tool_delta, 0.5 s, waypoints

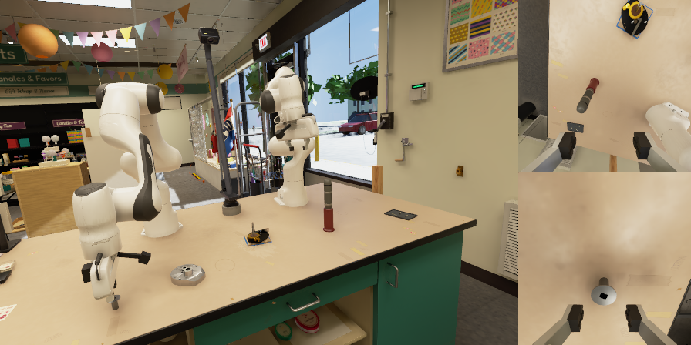R -426 408 631, 1 100 1, 39 0 -92, 46. L 151 108 1060, 9 100 -3, -64 8 76, 62. Camera 1227, -1 18 98, 100 7 0

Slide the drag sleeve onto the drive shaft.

R501500525 L500500500500500500500
